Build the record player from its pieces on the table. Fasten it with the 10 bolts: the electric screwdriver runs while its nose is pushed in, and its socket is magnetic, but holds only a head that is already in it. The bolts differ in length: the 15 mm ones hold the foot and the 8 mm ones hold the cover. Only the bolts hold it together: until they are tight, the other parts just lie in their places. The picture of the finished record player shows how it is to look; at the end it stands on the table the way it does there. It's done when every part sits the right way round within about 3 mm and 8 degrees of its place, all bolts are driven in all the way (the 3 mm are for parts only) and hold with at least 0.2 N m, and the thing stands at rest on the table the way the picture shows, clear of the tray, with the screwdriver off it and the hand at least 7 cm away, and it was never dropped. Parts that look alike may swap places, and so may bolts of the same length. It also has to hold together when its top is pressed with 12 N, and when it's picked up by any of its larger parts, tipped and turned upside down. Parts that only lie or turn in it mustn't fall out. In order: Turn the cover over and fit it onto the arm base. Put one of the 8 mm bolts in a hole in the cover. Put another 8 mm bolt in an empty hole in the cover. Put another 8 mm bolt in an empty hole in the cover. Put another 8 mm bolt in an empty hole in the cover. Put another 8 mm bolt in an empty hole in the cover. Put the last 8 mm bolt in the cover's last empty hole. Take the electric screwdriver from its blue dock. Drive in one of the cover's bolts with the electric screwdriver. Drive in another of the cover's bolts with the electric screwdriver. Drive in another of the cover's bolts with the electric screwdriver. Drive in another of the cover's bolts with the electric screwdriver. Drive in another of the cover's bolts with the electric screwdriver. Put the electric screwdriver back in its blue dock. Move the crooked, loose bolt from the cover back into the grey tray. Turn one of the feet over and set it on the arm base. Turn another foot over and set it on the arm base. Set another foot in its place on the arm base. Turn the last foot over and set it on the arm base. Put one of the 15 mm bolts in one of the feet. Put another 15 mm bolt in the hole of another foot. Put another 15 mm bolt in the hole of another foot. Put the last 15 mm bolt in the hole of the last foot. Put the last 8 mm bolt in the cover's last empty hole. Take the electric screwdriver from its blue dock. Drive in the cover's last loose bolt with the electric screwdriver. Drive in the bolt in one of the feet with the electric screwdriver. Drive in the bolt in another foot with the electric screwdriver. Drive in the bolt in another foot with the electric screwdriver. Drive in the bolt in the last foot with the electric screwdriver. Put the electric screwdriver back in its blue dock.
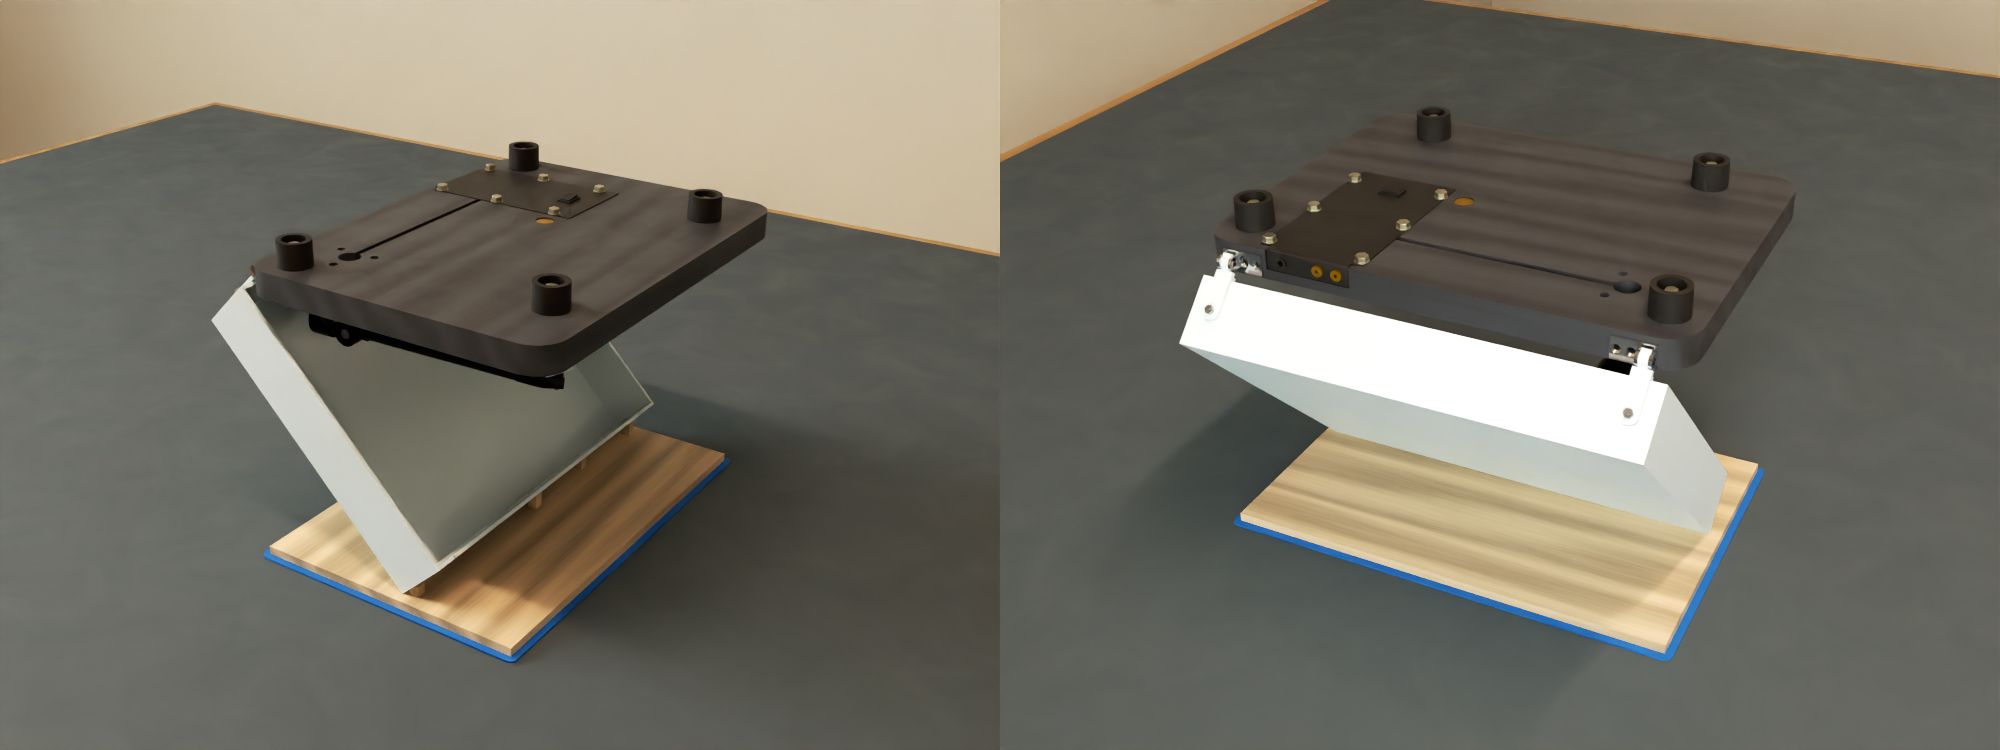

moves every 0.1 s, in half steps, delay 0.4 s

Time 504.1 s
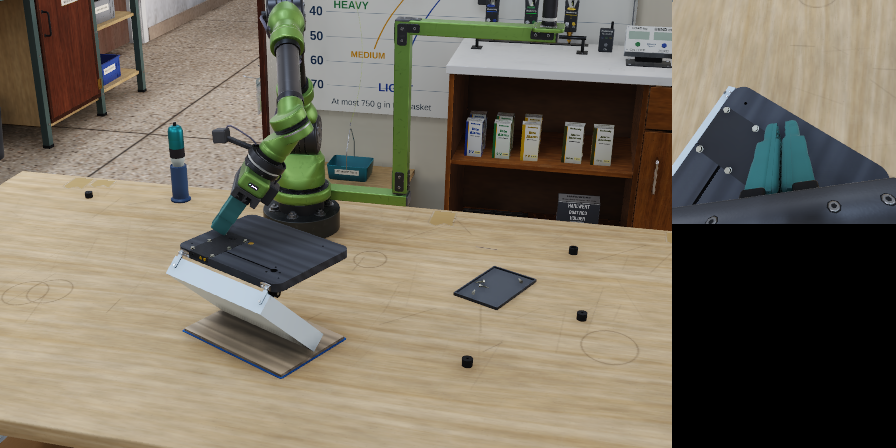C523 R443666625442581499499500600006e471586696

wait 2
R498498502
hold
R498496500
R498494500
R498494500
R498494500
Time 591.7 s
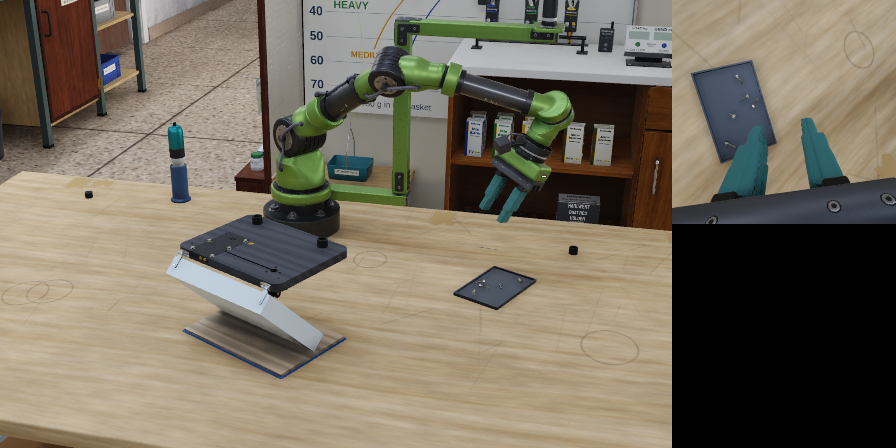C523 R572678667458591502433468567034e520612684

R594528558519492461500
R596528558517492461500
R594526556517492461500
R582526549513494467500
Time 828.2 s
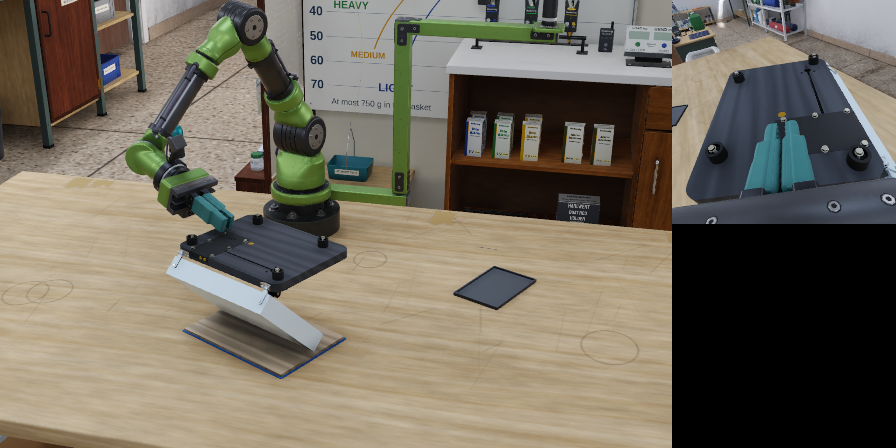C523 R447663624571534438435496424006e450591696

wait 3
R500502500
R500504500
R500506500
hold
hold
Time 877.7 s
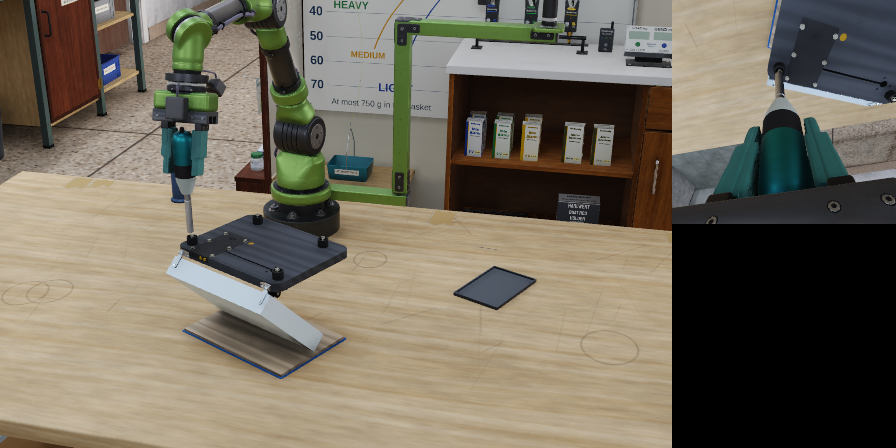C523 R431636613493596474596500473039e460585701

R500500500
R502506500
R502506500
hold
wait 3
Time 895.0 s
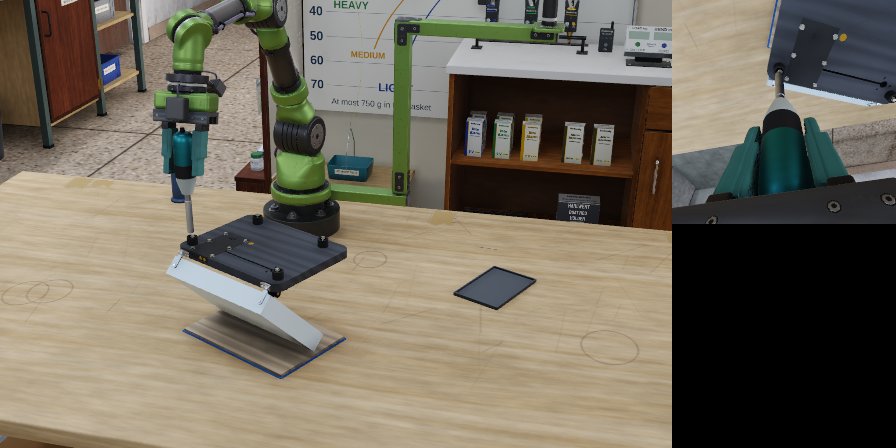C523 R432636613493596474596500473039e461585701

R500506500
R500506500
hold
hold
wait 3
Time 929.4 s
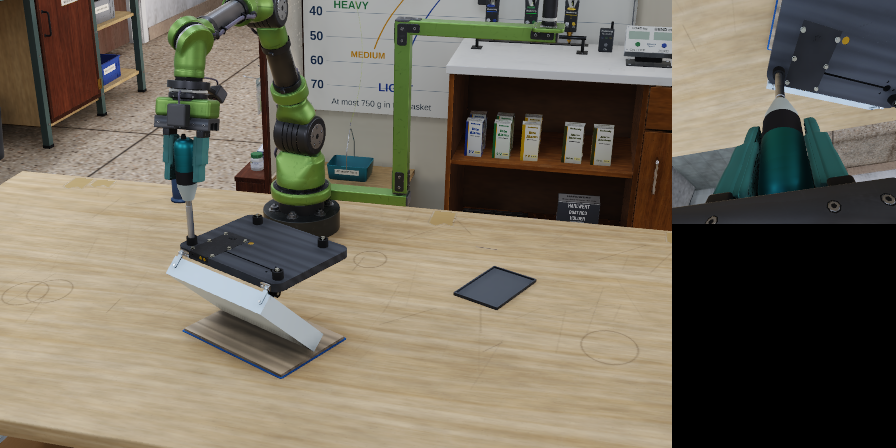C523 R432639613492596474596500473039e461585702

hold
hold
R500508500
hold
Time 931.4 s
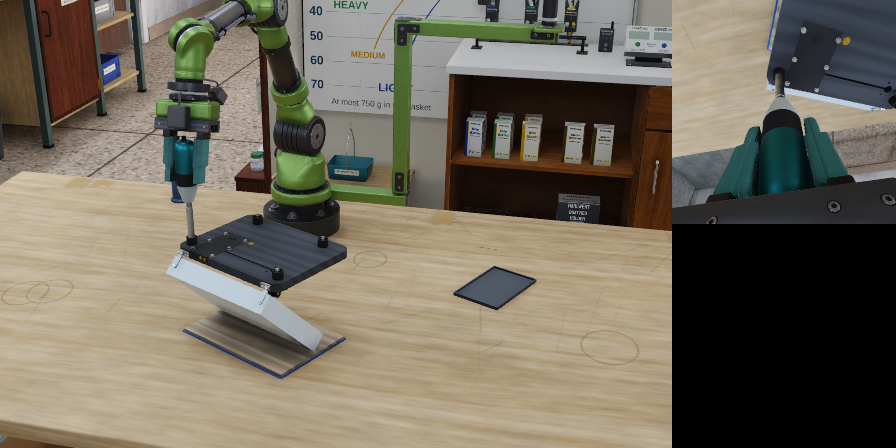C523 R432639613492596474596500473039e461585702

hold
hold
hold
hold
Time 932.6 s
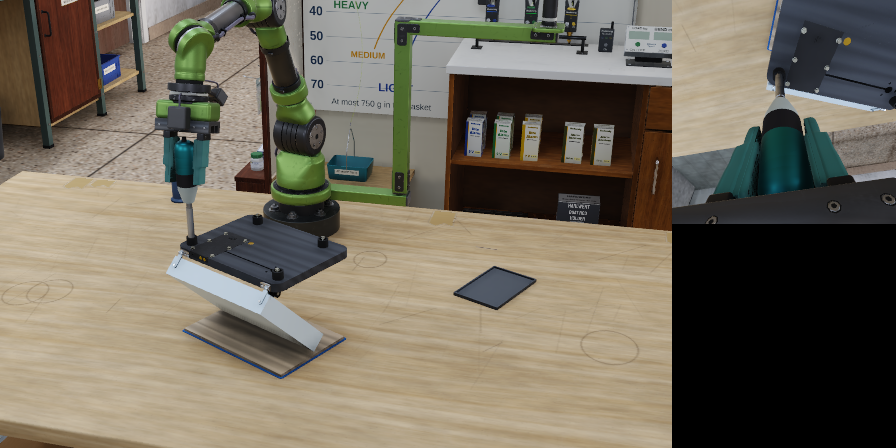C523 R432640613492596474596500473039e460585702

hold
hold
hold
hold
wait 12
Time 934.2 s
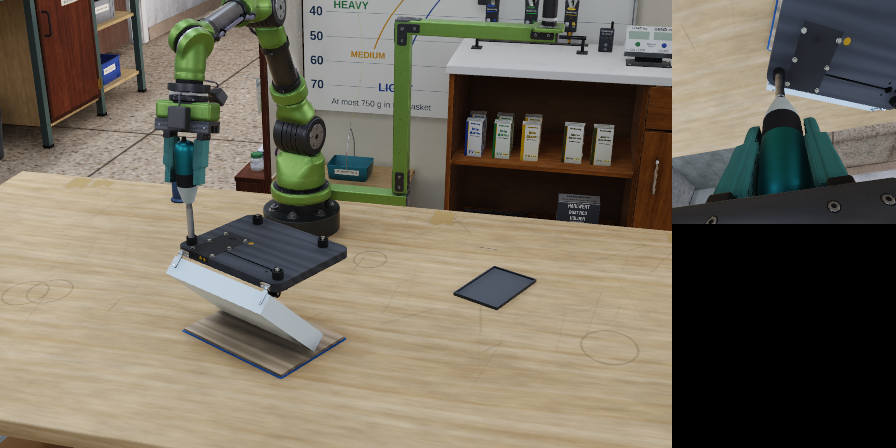C523 R432640613492596474596500473039e460585702

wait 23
R500506500
R500500500
R500496500
R500492500
R500490498
R504484496
R511480491
R526484478498496500500
R541486465498492500500
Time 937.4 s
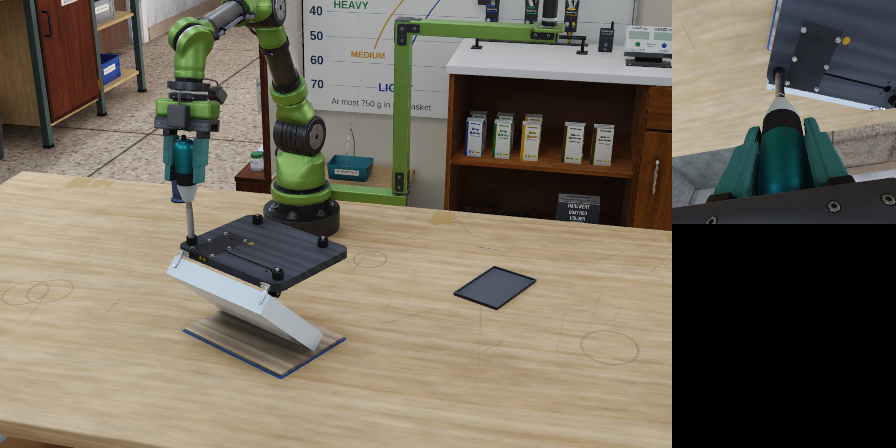C523 R432639613492596474596500473039e460585702

R558486452500490500500
R571492441498488500500
R579498434498486500500
R582498430498484500500
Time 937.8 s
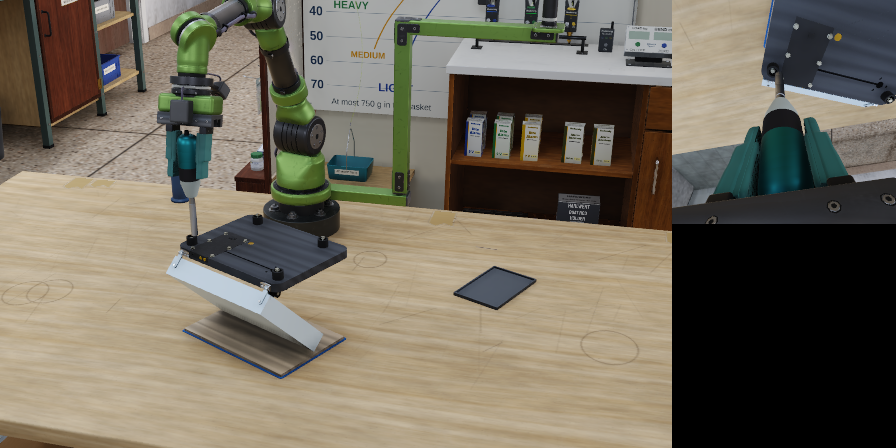C523 R434636610493596474597500474039e460586700

R582498430498484500500
R577498434498484500500
R569500441498486500500
R554502452498490500500
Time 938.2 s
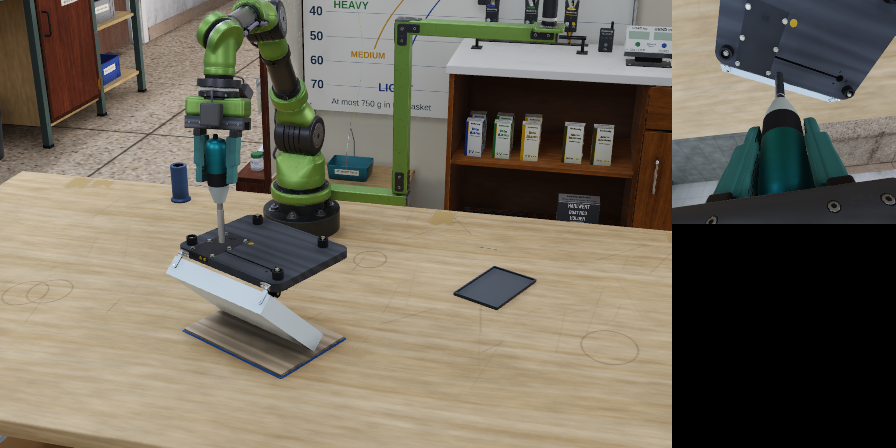C523 R449635598495596473599500483039e462590691

R534504471
R519504485498498500500
R509502493
R502502498
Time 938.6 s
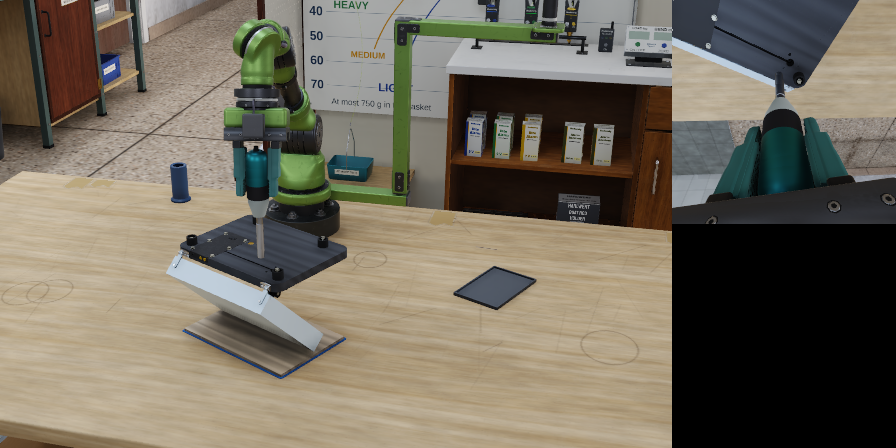C523 R466635584498596472600500495039e467601676

hold
hold
R500498500
hold
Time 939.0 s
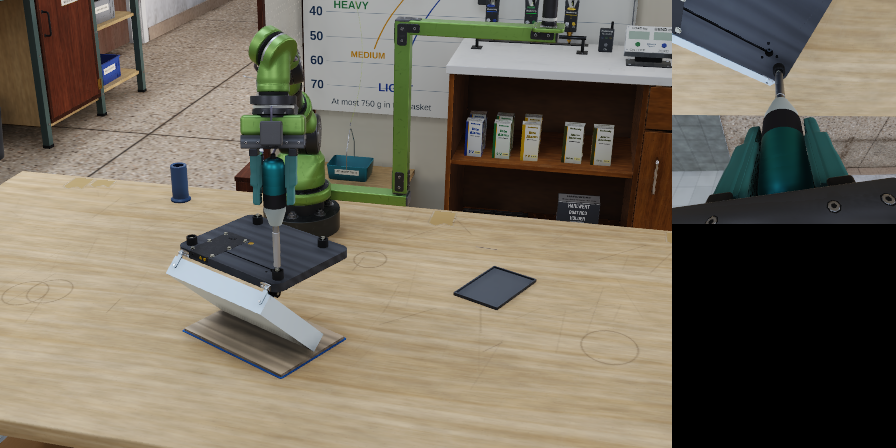C523 R471636580499596471600500497039e470606671

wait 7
R500498502
R498498504
hold
hold
hold
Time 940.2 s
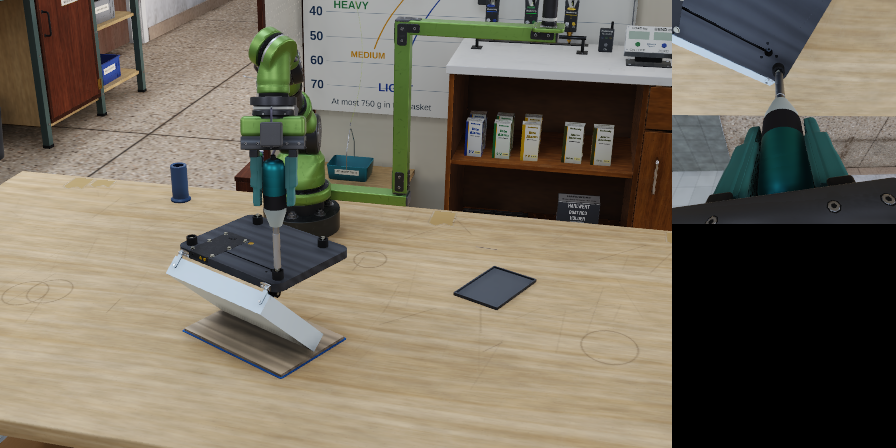C523 R471636580499596471600500497039e470605671

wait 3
R500502502
R500506502
R500506500
R500508500
hold
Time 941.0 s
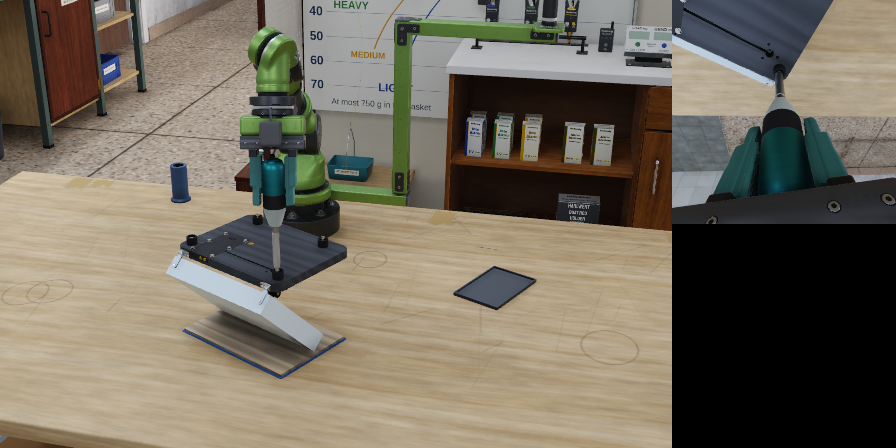C523 R471636580499596471600500497039e470605671

hold
hold
hold
hold
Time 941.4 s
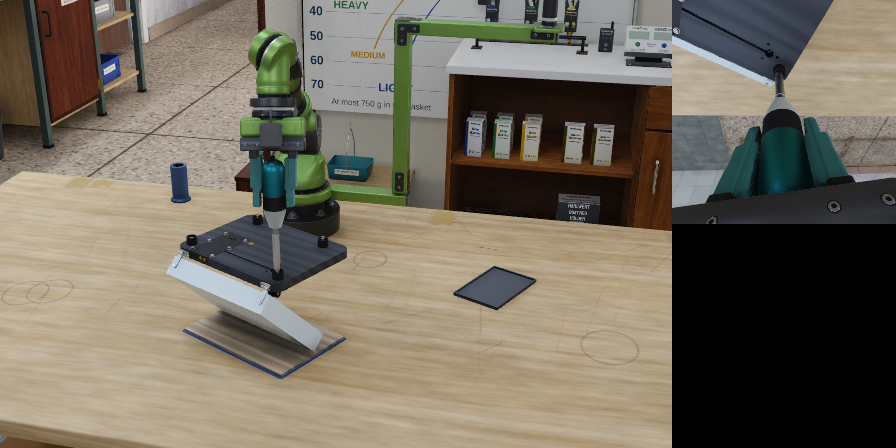C523 R471637580499595470600500497039e469604672

R500504502
hold
hold
hold
hold
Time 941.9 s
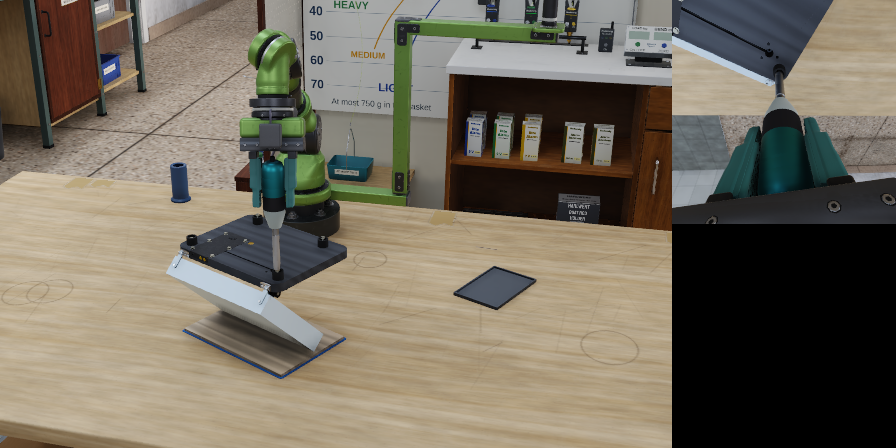C523 R471637580499595470600500497039e469604672

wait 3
R502506500
hold
R500508502
R500508502
hold
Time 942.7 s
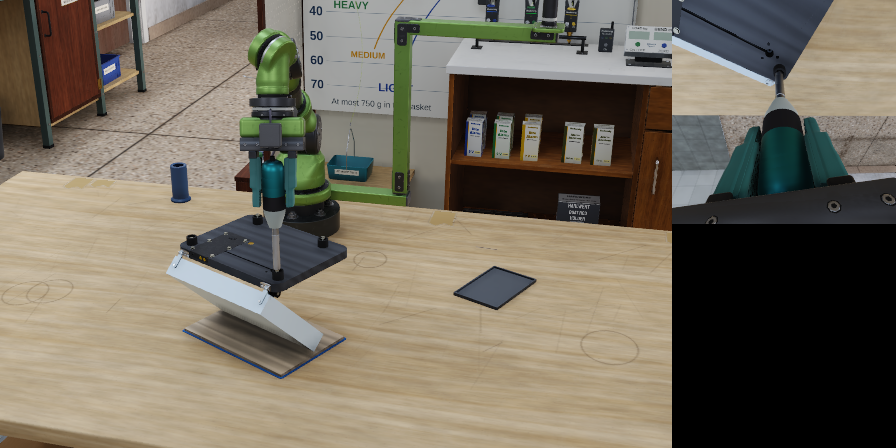C523 R471637580499595470600500497039e469604672

R502508500
hold
hold
hold
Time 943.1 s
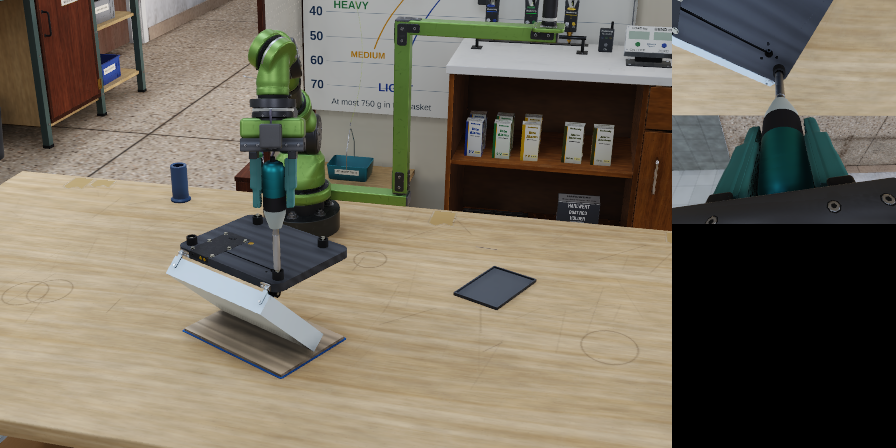C523 R471637580500595470600500497039e469603673

R500504502
hold
R500504502
hold
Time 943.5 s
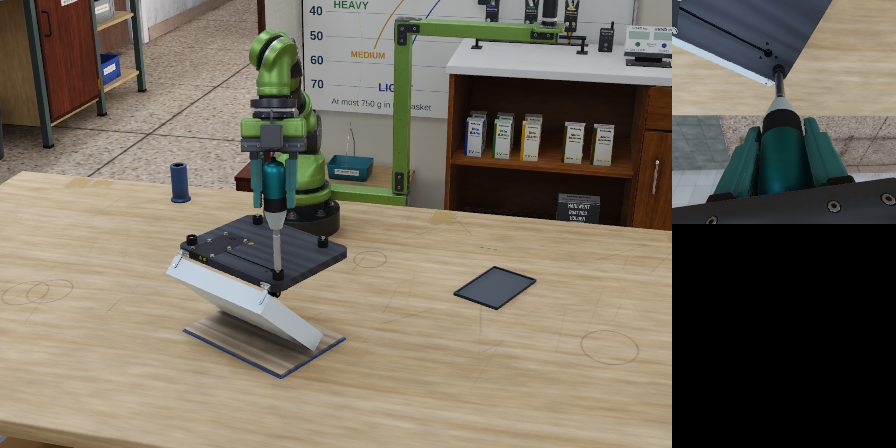C523 R471637580499595470600500497039e469604672

hold
hold
hold
hold
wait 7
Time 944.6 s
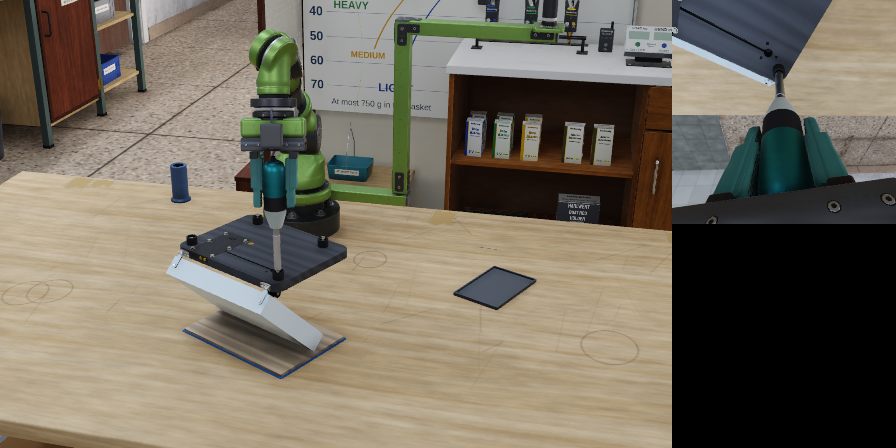C523 R471637580499595470600500497039e469604672

hold
hold
hold
hold
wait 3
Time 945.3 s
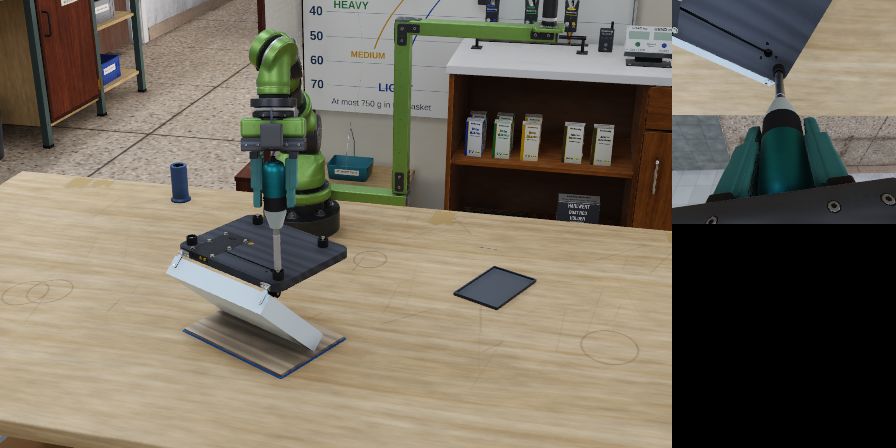C523 R471637580499595470600500497039e469604672

hold
hold
hold
hold
hold
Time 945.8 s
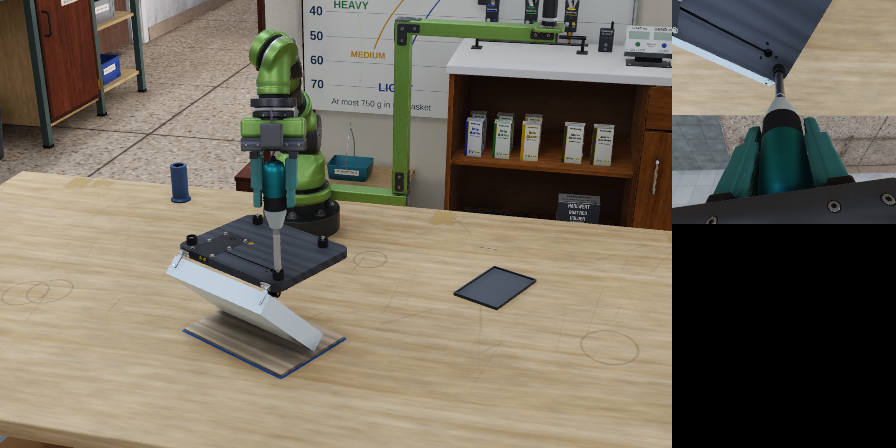C523 R471637580499595470600500497039e469604672

hold
hold
hold
hold
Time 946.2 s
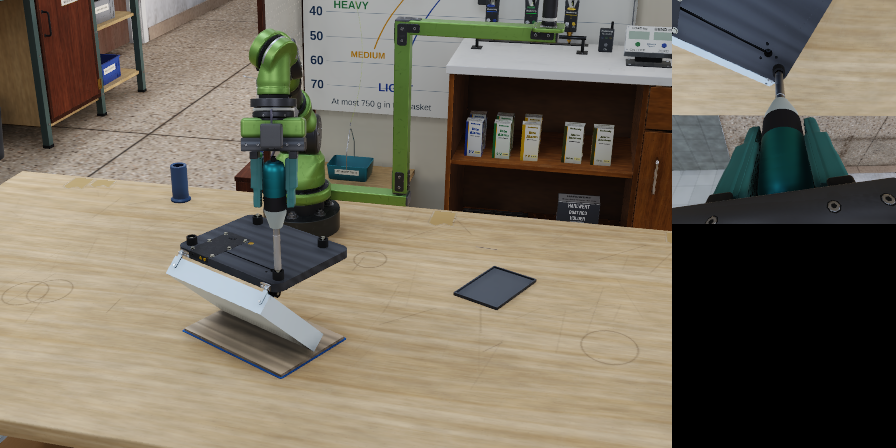C523 R471637580499595470600500497039e469604672

hold
hold
hold
hold
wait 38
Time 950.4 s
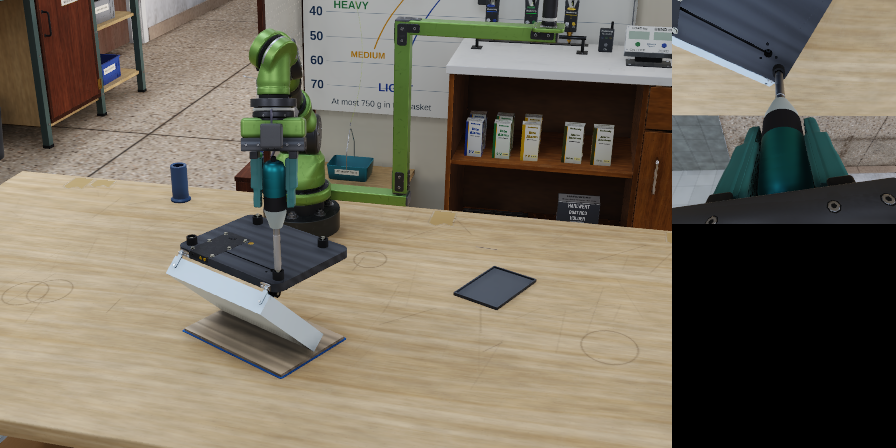C523 R471637580500595470600500497039e469604672

hold
hold
hold
hold
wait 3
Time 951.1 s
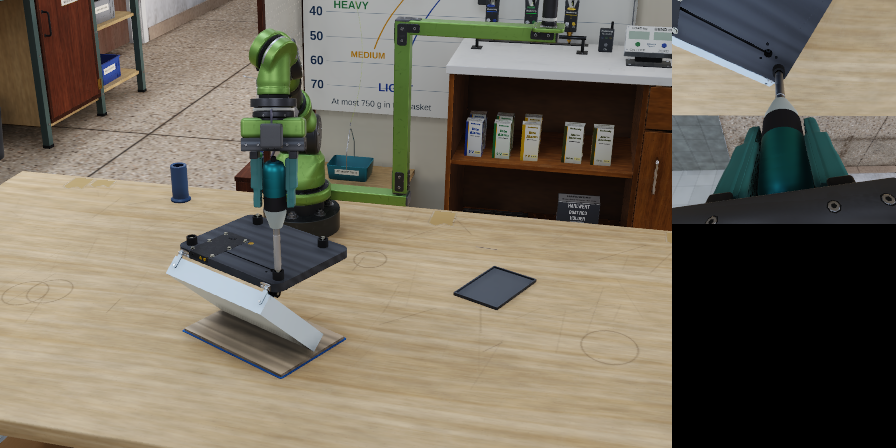C523 R471637580500595470600500497039e469604672

hold
hold
hold
hold
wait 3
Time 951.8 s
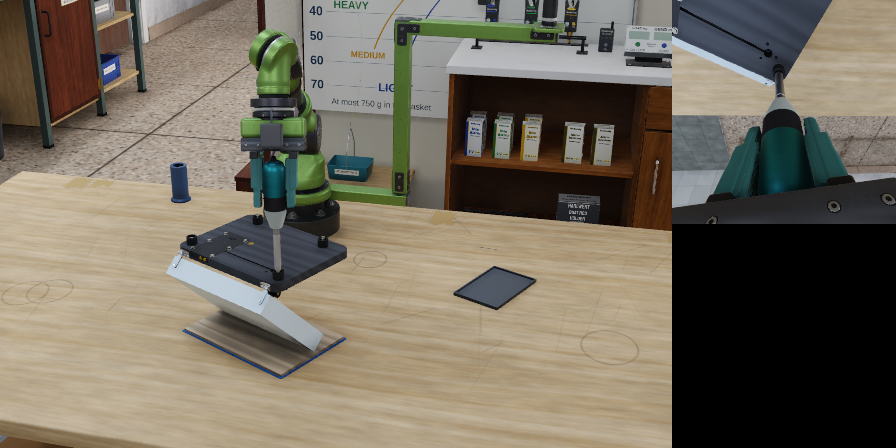C523 R471637580500595470600500497039e469604672

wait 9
R500502500
R500498502
R500494502
R500492500
R498490500
R492492501
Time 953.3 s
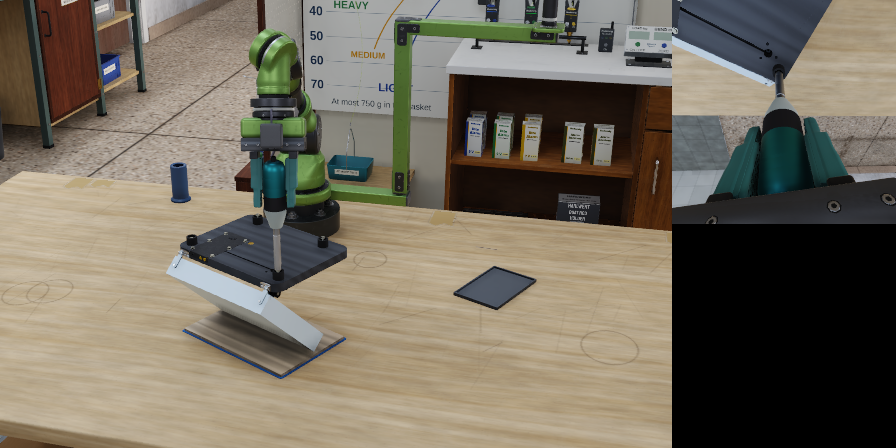C523 R471637580500595470600500497039e469604672

R490496503
R488498503
R492498503
R496498502
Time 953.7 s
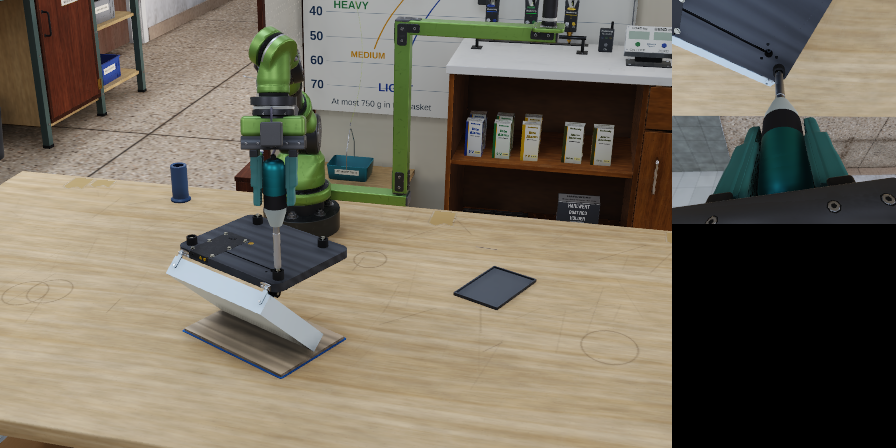C523 R471636580499596471600500497039e470605671

hold
hold
hold
hold
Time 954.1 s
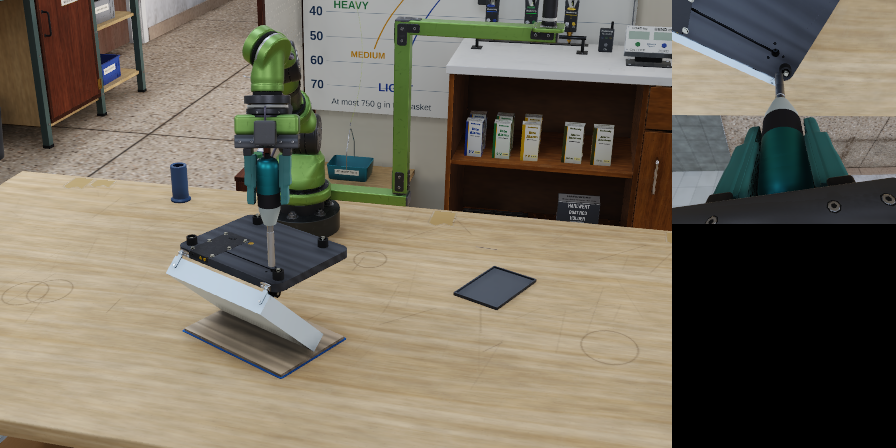C523 R468636581499596471600500497039e469604672

hold
hold
hold
hold
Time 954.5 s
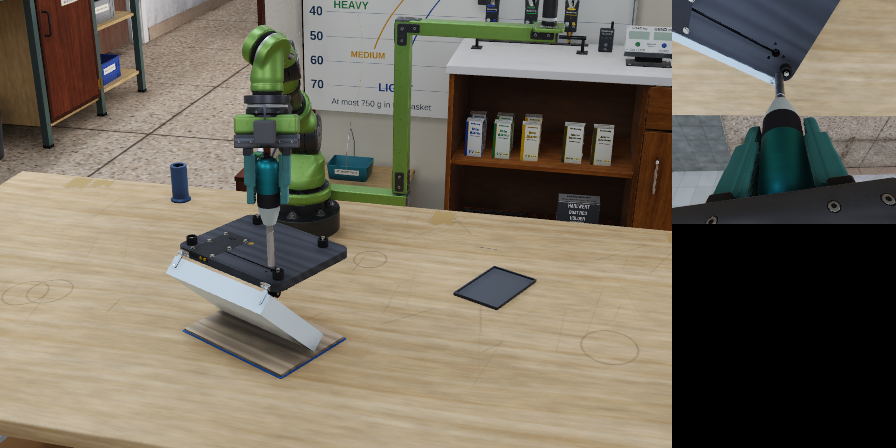C523 R468636581499596471600500497039e469604672

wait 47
R508496499
R516494495
R516498495
R508504497
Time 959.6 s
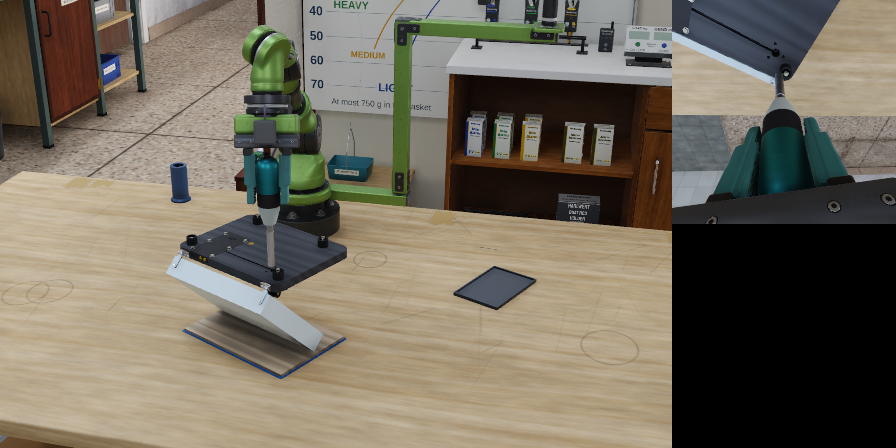C523 R468636581499596471600500497039e469604672

R504506498
hold
hold
hold
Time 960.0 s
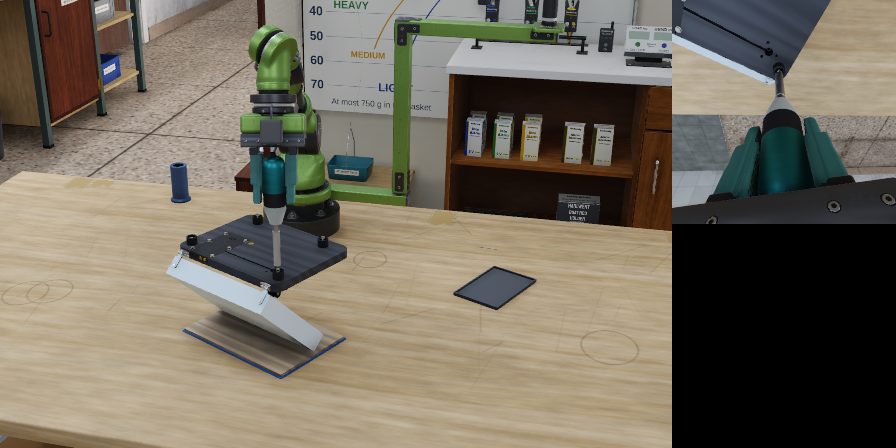C523 R471636580499596471600500497039e470606670

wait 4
R498498502
hold
R498498502
hold
hold
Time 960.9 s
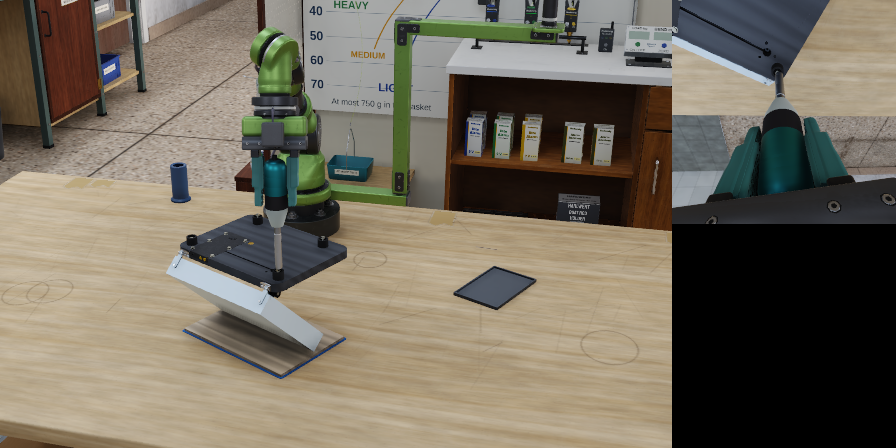C523 R471636580499596471600500497039e470606670

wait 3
R500502500
R498506500
R498508500
R500508502
hold
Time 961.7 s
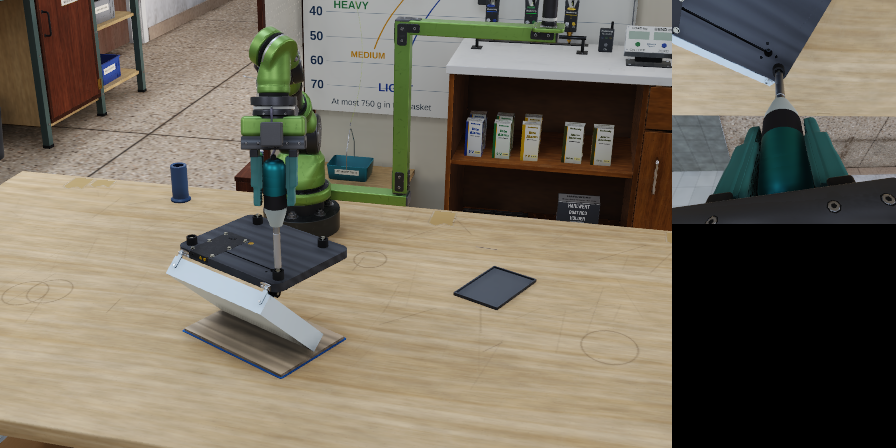C523 R471636580499596471600500497039e470605671

hold
hold
hold
R500504500
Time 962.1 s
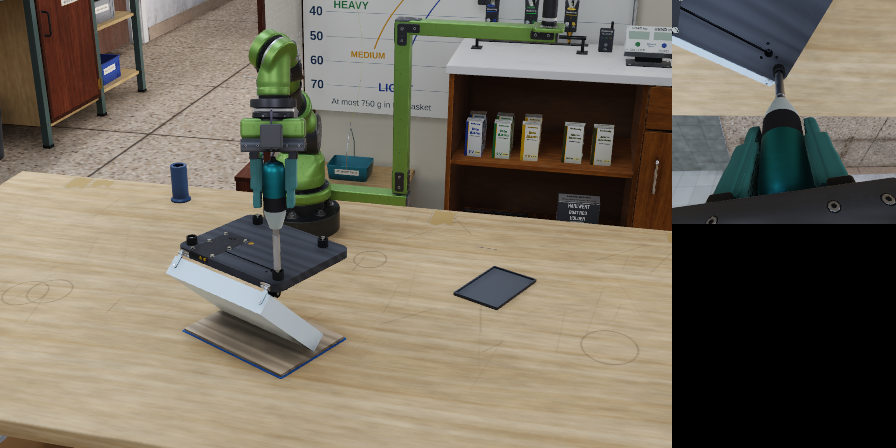C523 R471637580499595470600500497039e469604672

hold
R500504500
hold
hold
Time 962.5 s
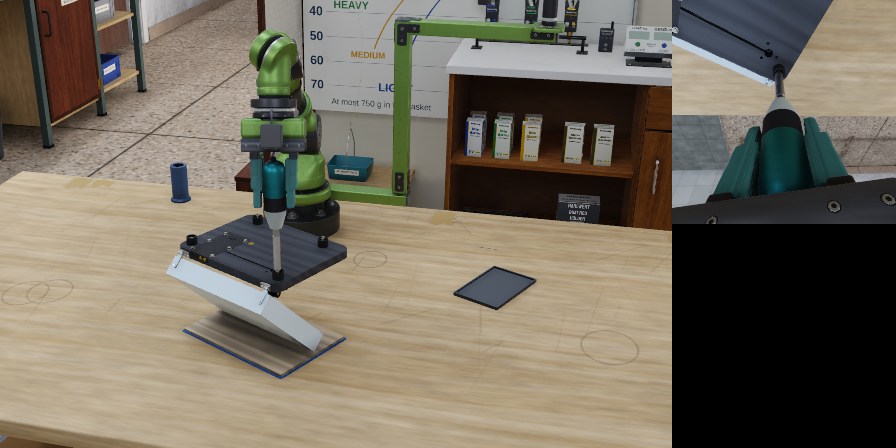C523 R471637580499595470600500497039e469604672

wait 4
R500506500
hold
R500506502
hold
R500506502
R500508502
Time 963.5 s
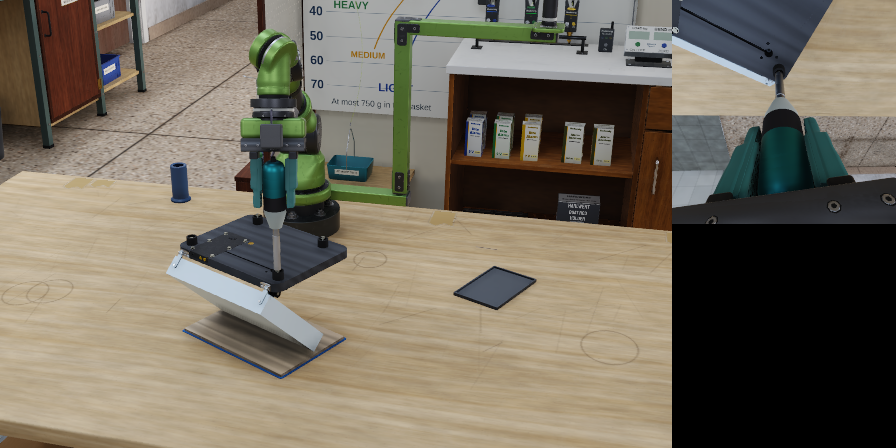C523 R471637580499595470600500497039e470604672

hold
hold
hold
R502504502
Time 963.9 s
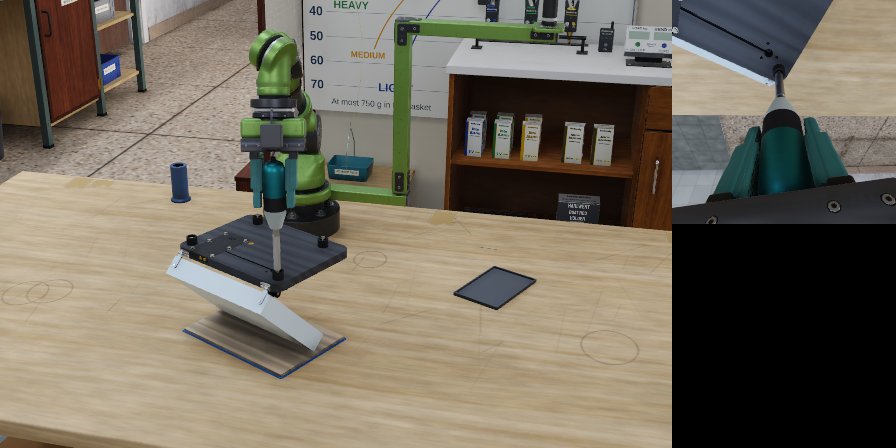C523 R471637580499595470600500497039e469604672

hold
R502504500
hold
hold
R500504502
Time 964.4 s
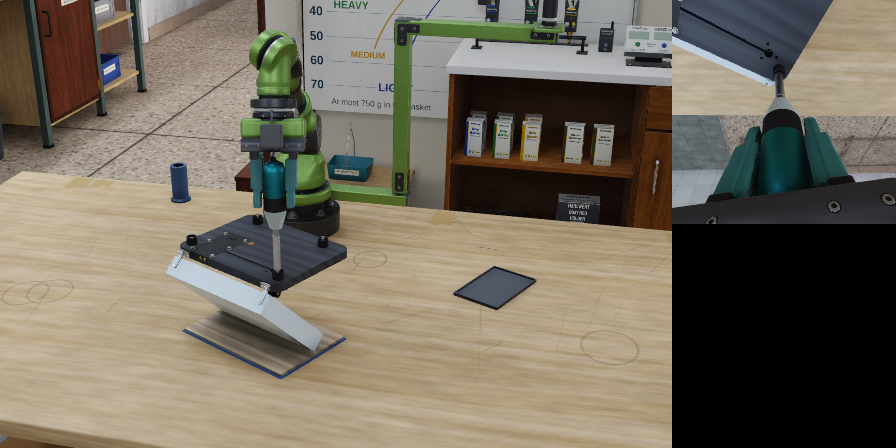C523 R471637580499595470600500497039e469604672

hold
hold
hold
hold
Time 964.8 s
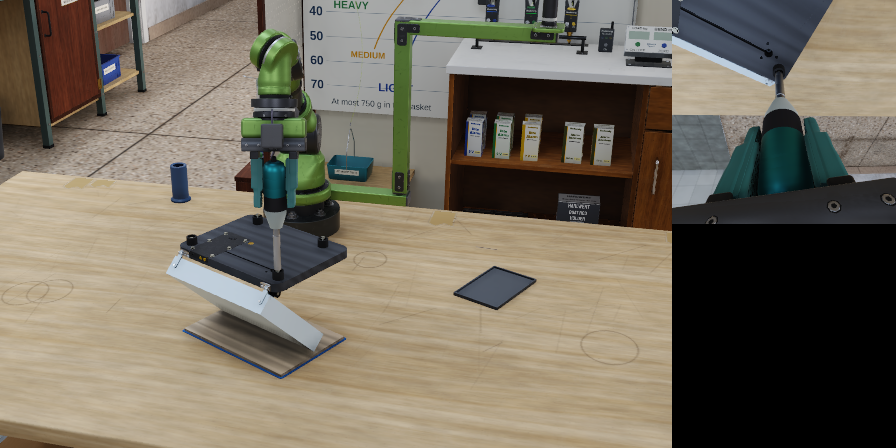C523 R471637580499595470600500497039e470604672

hold
hold
hold
hold
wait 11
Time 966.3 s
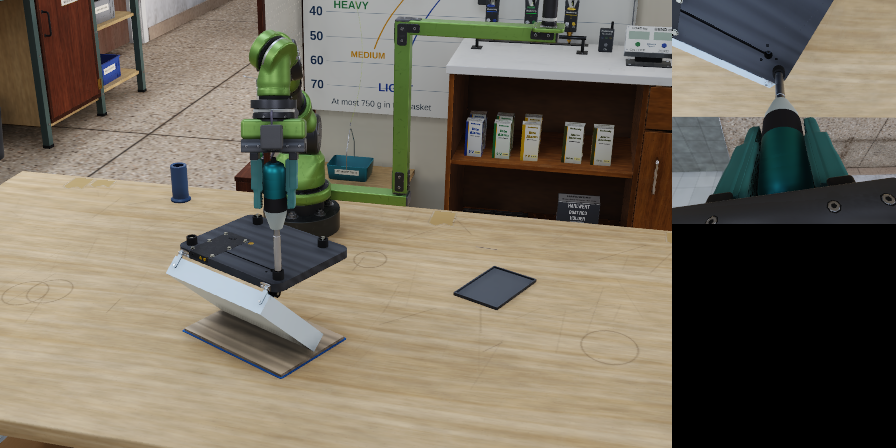C523 R471638580499596471600500497039e469604672

hold
hold
hold
hold
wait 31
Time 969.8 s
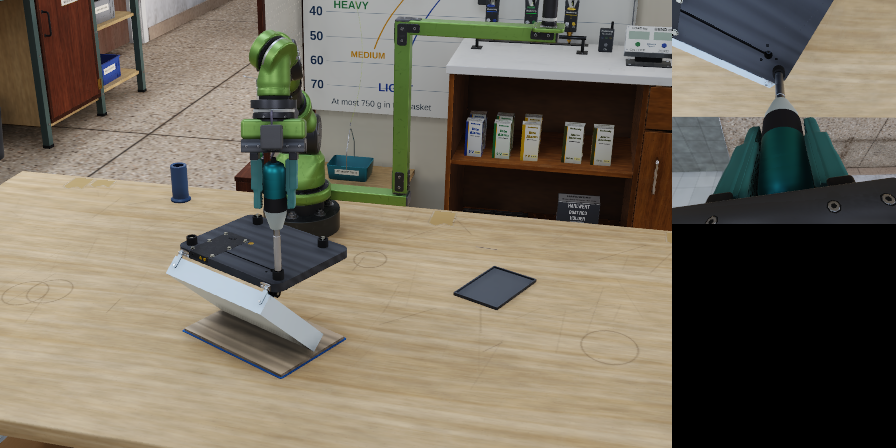C523 R471638580499596471600500497039e469604672

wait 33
R500502500
R500504500
R500508500
R500510500
R500510500
R500510500
hold
hold
hold
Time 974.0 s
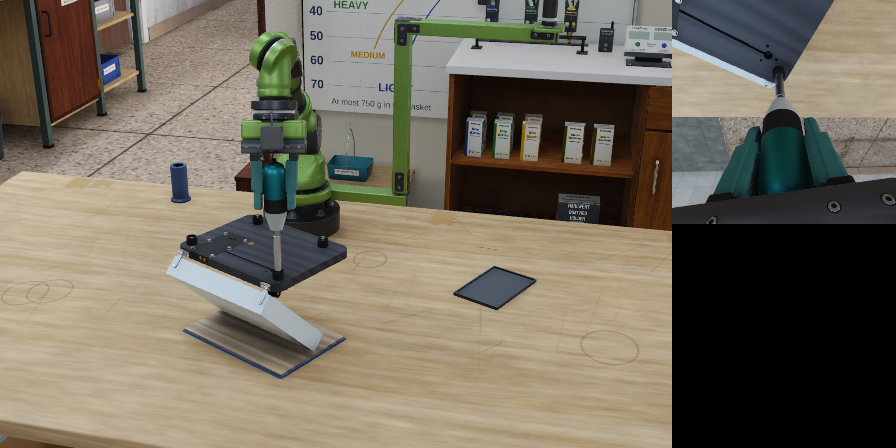C523 R471638580499596470600500497039e469604672

hold
hold
hold
hold
